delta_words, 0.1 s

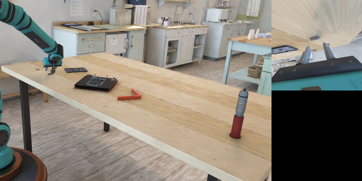R -535 496 1783, -37 65 66, -87 0 -49, 43. Base. Camera 1297, 2 32 95, 100 -7 0

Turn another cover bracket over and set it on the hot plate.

R down 12 tipaway 0
